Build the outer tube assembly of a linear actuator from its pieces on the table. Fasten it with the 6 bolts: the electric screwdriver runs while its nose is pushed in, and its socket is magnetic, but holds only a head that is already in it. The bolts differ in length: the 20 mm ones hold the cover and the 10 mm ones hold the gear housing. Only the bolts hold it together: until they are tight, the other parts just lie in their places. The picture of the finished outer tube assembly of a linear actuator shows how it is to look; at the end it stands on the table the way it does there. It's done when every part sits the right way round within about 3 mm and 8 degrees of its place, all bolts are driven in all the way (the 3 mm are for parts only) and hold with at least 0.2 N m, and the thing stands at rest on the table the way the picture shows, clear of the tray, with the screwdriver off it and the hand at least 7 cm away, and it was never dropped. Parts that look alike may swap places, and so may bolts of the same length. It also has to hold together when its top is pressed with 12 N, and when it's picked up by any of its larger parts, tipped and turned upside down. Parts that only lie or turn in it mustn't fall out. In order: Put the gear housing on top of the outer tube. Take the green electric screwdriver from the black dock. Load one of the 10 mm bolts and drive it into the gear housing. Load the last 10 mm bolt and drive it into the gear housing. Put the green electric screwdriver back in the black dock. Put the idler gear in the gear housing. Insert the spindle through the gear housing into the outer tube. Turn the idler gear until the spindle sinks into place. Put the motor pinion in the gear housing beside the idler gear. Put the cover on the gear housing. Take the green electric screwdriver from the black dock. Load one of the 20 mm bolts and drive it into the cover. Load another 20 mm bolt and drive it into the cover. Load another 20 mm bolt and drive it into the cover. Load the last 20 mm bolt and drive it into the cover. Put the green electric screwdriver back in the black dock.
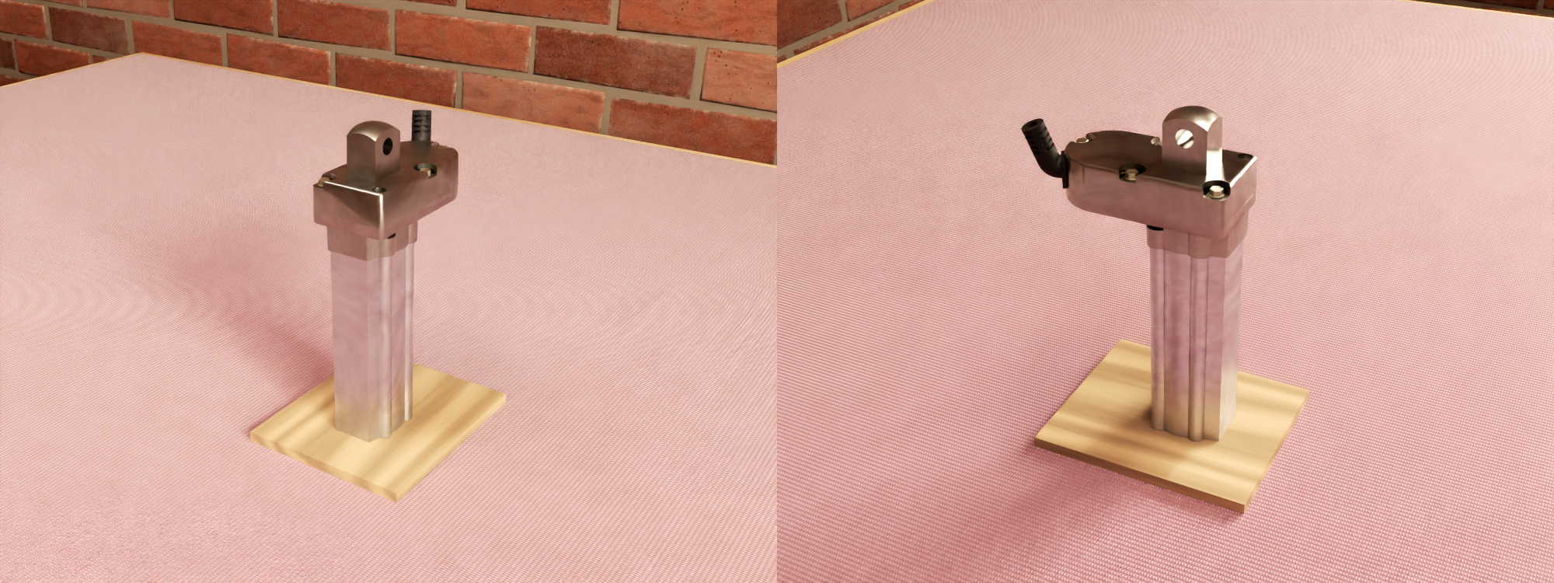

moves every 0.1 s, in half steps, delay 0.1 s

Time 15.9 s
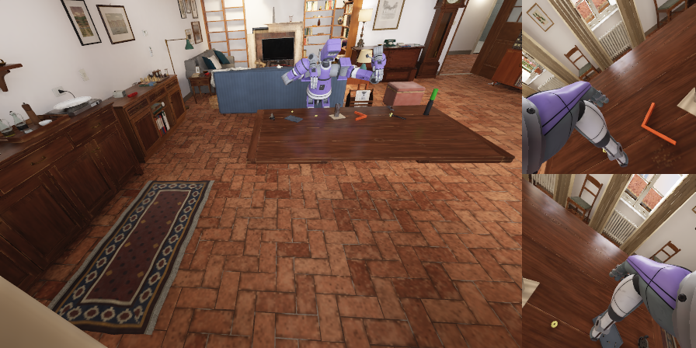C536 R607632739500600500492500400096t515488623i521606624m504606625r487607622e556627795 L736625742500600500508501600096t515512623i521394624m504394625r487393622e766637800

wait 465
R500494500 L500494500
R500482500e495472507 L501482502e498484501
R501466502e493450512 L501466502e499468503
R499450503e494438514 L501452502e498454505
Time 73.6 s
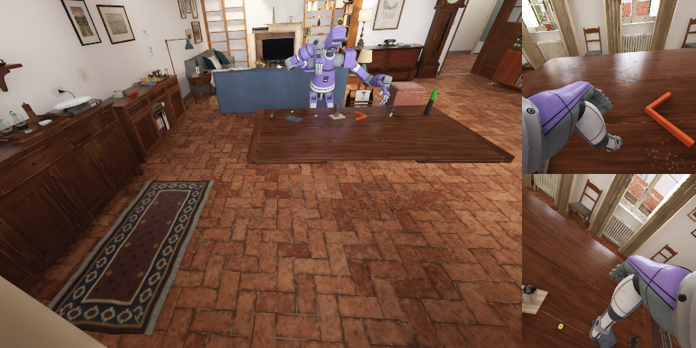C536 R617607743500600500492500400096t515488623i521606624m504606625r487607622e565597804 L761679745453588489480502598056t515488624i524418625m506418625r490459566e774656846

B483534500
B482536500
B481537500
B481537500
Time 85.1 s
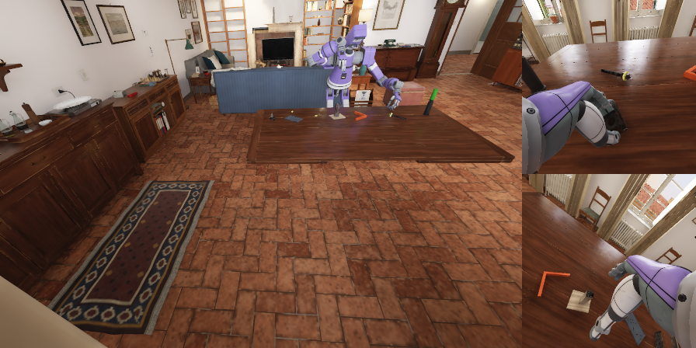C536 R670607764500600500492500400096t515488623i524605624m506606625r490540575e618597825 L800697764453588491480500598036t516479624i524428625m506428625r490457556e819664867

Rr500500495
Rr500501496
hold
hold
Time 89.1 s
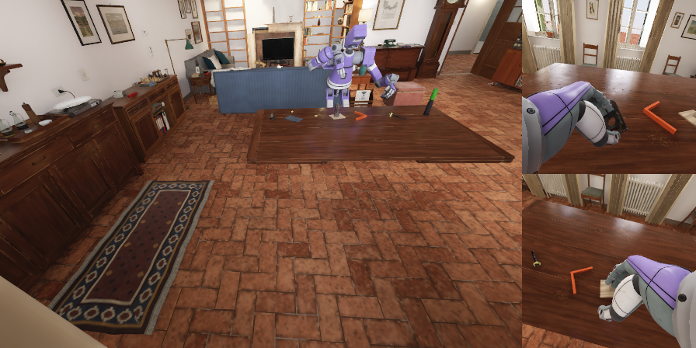C536 R674619762543587524482534408038t516525623i523578625m506579624r490540564e618606825 L776670764433571479484514598036t516479624i524428625m506428625r490457556e815667867

R503528492520512472500r500500502 L412464499480506528500
R505530491521512470500i500503500 L409464500478506529500
R505530493519512471500 L411466501480506528500
R506532495520512472500 L411468501480506528500
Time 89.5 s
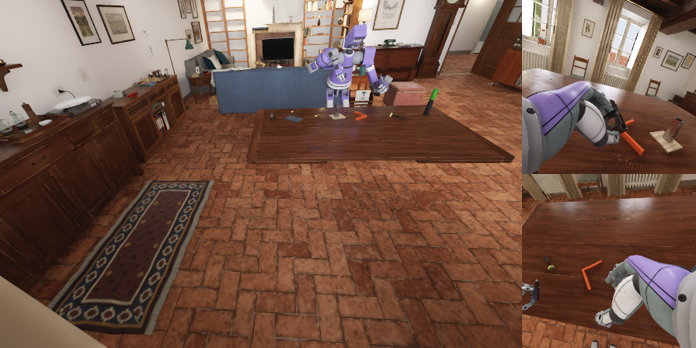C536 R676625761563571532483552416061t515509624i524585626m506585625r490540566e618612825 L757662763420553473485526595036t516479624i524428625m506428625r490457556e803675866

R506532495521512470500 L408464499480508528500
R506532495521512470500 L411464500479506526500
R506530495519512471500 L411464500479506526500e428518495
R508532494520512472500 L409464500480506528500e445512492
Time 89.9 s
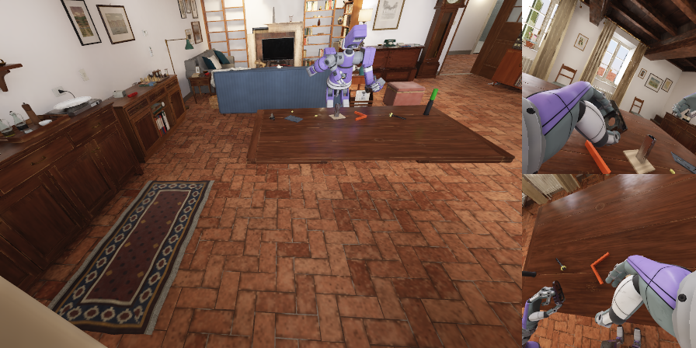C536 R678630759579551535489567427062t515508624i524585626m506585625r490540566e618619826 L737653763410532470483537591036t516479624i524428625m506428625r490457556e790680865

R508532494520512472500 L411464500480506528500e472504485
R508532494521514470500 L417468499481506525500e491498478
R508530494519514471500 L424472500483506524500e494496474
R509532496519512471500 L438478501487504520500
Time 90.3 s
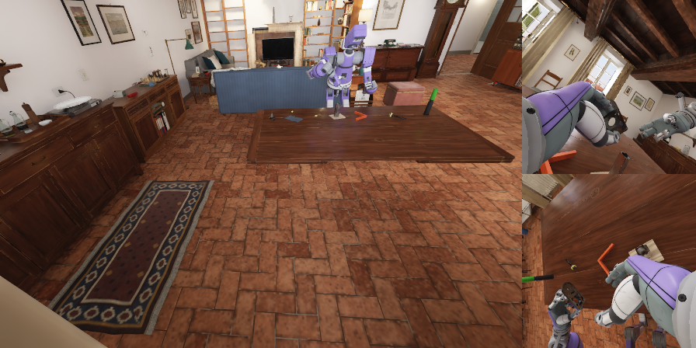C536 R680636758591527533499579438062t515508624i524585626m506585625r490540566e619626828 L718645763405510472480547586036t516479624i524428625m506428625r490457556e782682862

R514534497520512472500 L458484501491502513500
R528528502518510473500 L479490499
R543524506515510477500
R547514510
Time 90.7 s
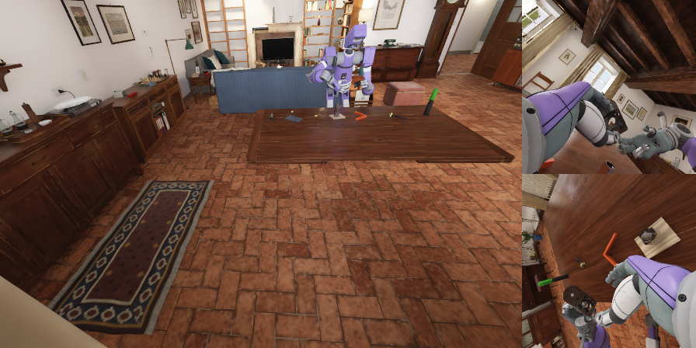C536 R684641758596506528509585448062t515508624i524585626m506585625r490540566e620634830 L710642763404501473477550584036t516479624i524428625m506428625r490457556e780681858

R544506512503502496500
R524500508
hold
R500500500
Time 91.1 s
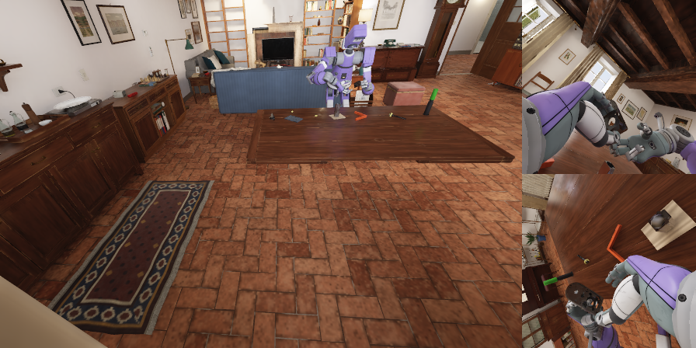C536 R692643760597500526513586451062t515508624i524585626m506585625r490540566e621638831 L710642763404501473477550584036t516479624i524428625m506428625r490457556e780681858

hold
hold
hold
hold
hold
hold
hold
hold
hold
hold
hold
hold
Lm499507498
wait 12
Lt500487497
hold
hold
